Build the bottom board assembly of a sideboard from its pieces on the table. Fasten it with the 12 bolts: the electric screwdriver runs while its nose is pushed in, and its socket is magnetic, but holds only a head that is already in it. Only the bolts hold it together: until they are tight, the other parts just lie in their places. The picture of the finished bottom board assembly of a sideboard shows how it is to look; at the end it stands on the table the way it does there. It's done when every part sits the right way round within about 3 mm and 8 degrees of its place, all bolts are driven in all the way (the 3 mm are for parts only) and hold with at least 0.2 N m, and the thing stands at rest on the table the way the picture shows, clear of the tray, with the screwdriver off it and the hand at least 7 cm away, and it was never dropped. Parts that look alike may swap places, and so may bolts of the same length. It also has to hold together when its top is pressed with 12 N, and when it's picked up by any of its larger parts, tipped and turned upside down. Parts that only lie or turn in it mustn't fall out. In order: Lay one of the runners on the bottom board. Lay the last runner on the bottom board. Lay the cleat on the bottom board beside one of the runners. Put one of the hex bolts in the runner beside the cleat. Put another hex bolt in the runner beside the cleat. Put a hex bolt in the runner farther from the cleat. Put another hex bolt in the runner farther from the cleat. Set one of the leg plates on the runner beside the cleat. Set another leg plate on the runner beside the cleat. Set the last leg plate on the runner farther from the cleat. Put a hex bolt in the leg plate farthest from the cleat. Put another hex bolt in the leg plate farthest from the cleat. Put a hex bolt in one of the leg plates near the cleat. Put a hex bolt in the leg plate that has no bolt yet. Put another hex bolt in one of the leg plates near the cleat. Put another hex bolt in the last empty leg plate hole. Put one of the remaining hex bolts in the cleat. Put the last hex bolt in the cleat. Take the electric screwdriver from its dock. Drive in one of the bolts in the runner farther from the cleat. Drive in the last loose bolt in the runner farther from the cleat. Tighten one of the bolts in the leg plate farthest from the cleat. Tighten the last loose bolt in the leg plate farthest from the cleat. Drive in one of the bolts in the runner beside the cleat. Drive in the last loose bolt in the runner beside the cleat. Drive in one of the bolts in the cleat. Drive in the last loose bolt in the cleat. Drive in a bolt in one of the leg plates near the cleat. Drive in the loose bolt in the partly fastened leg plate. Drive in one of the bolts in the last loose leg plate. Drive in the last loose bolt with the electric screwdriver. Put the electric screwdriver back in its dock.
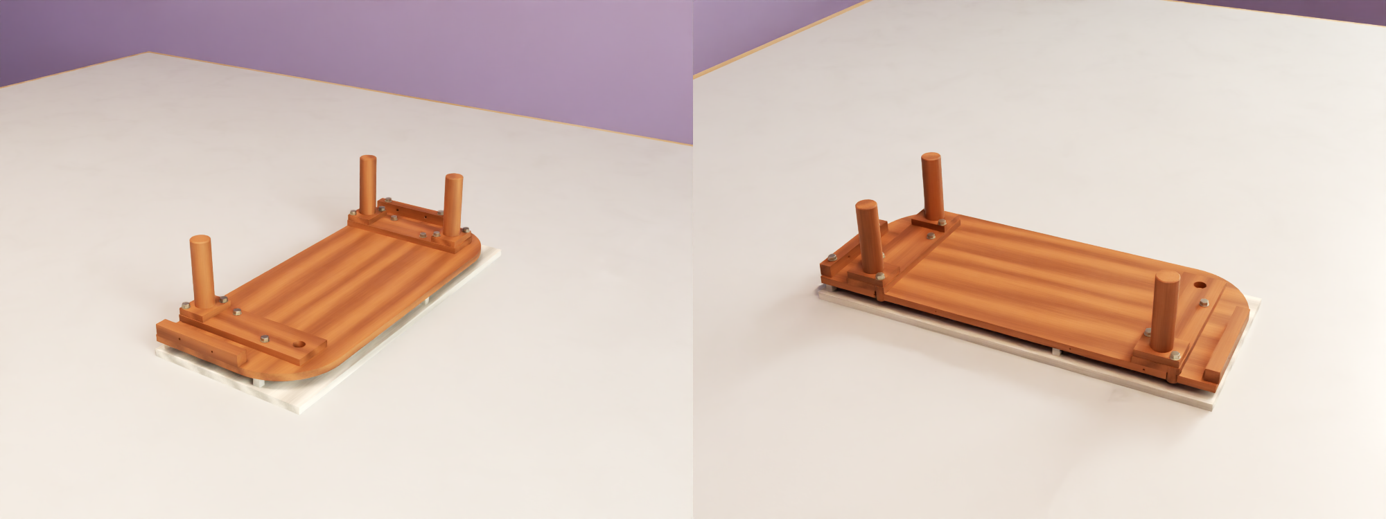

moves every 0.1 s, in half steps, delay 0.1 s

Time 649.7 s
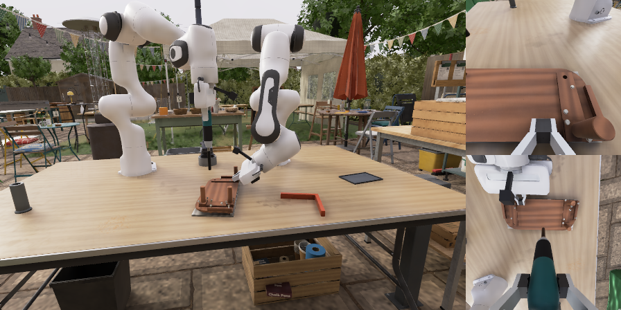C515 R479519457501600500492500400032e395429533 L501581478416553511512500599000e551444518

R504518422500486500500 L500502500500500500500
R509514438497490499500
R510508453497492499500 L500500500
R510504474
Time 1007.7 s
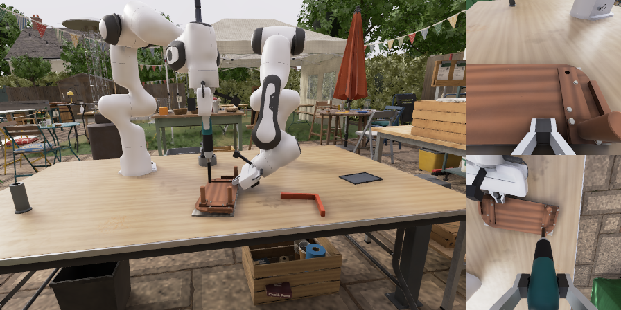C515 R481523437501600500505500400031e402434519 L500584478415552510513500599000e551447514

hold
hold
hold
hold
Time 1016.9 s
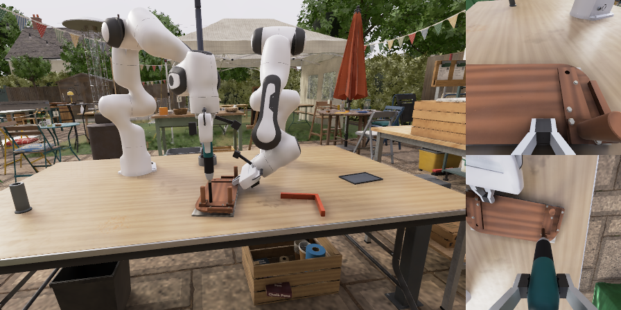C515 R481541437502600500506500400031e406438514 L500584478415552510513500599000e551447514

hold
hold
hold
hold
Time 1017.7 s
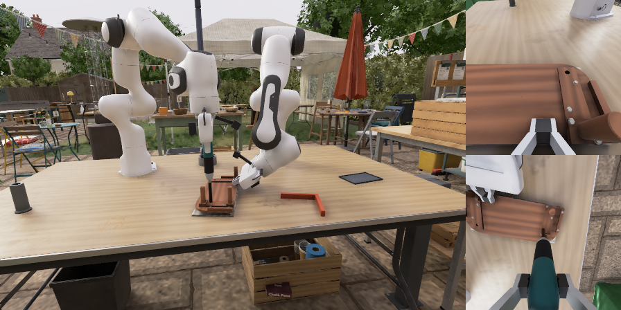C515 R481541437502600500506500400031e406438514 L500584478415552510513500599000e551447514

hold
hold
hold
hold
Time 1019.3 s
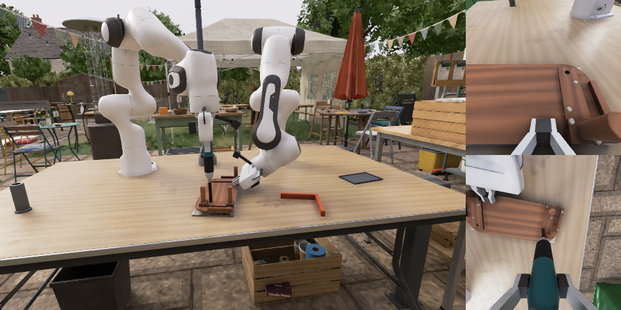C515 R480540437502600500506500400031e406437515 L500584478415552510513500599000e551447514

R500440500
R499432498
R506432494
R517442490
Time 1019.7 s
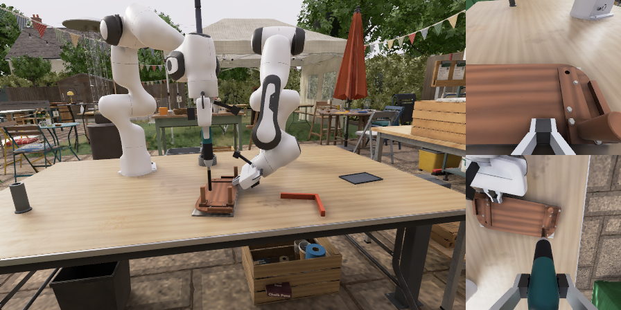C515 R480528437502600500505500400031e403435518 L500584478415552510513500599000e551447514

R531466482
R545488475
R543506474
R531506482
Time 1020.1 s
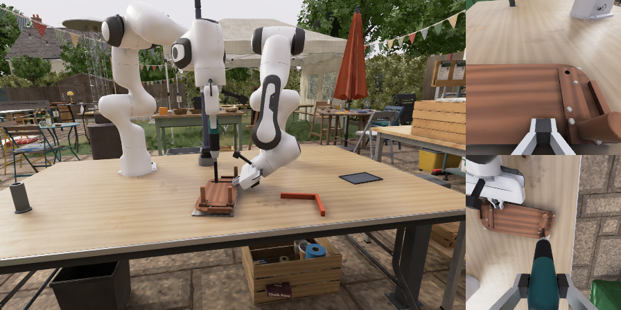C515 R487522433502600500506500400031e405437516 L500584478415552510513500599000e551447514

R516502488
hold
hold
hold
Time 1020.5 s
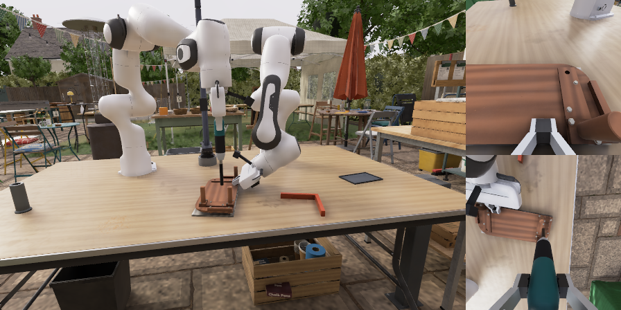C515 R491523431502600500506500400031e408439513 L500584478415552510513500599000e551447514

hold
hold
hold
hold
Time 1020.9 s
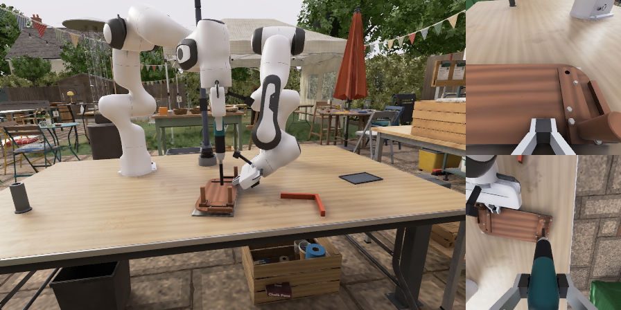C515 R490523431502600500506500400031e408439513 L500584478415552510513500599000e551447514

hold
hold
hold
hold
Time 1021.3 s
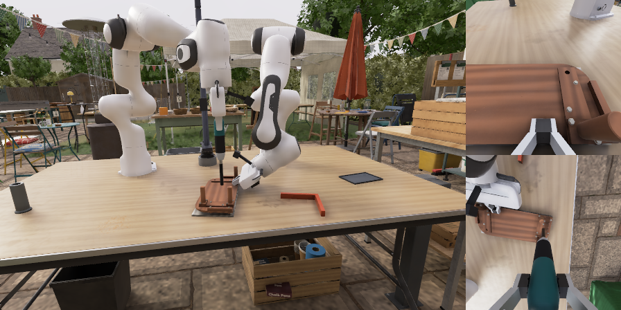C515 R490523431502600500506500400031e408439513 L500584478415552510513500599000e551447514

hold
hold
hold
hold
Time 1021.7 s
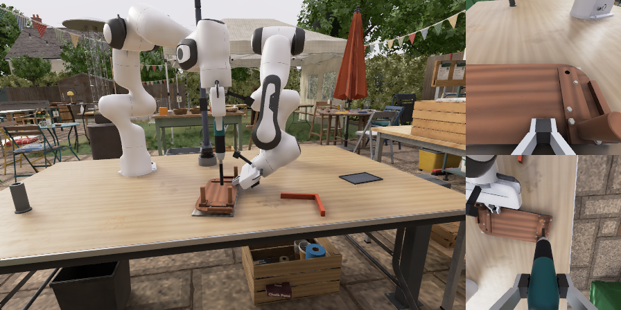C515 R490523431502600500506500400031e408439513 L500584478415552510513500599000e551447514

hold
R500502500
R500510500
R500526500
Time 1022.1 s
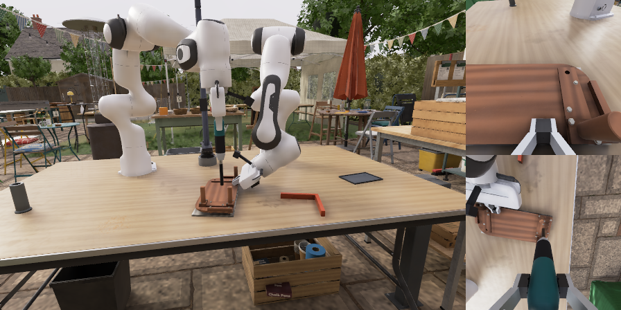C515 R490523431502600500506500400031e408439513 L500584478415552510513500599000e551447514

R499544498
R497554499
R498554501
R503542501
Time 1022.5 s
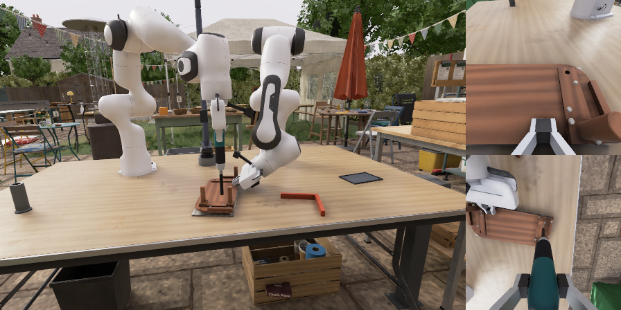C515 R490533431502600500506500400031e409441511 L500584478415552510513500599000e551447514

R503532501
R499520503
R499510503
R500504500
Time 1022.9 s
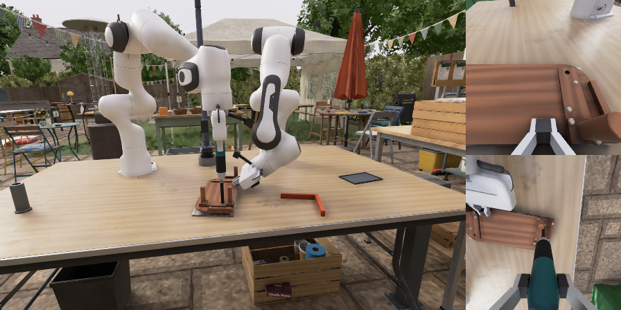C515 R490539431502600500506500400031e411443509 L500584478415552510513500599000e551447514

R501502497
hold
R502500499
R503500501
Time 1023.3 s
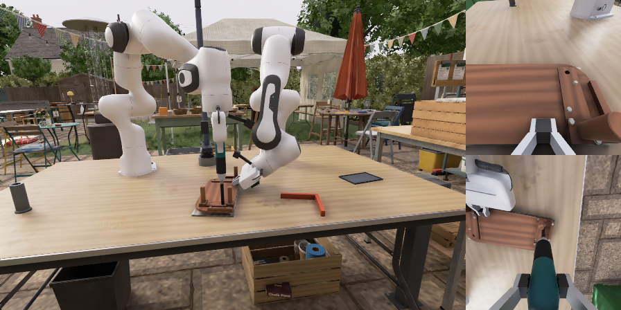C515 R490539431502600500506500400031e411443508 L500584478415552510513500599000e551447514

R502500503
R500500504
R499500503
R497500499
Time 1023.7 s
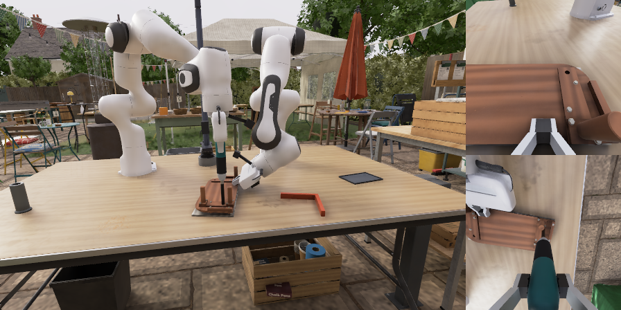C515 R491540431502600500506500400031e411443509 L500584478415552510513500599000e551447514

hold
R498500497
hold
hold
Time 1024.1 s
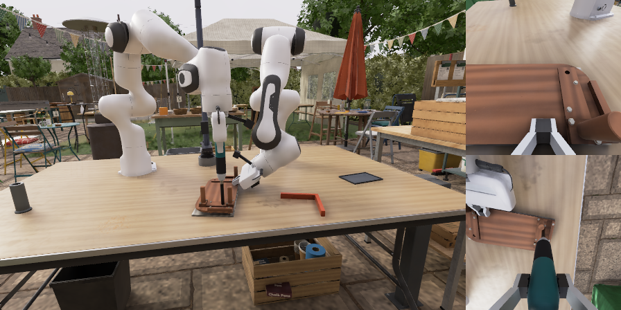C515 R490540431502600500506500400031e411443509 L500584478415552510513500599000e551447514

R503500501
R503500501
R501500502
R498502501
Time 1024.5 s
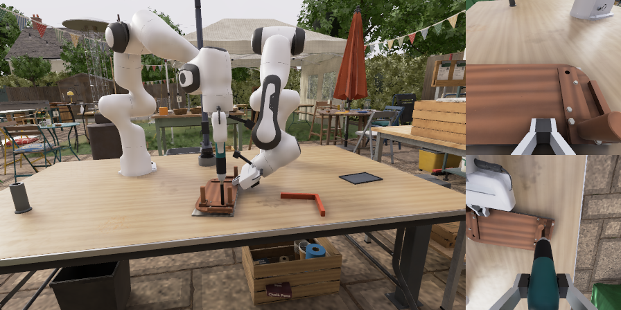C515 R491540431501600500506500400031e411443508 L500584478415552510513500599000e551447514

hold
R500504500
R500506500
R500508500
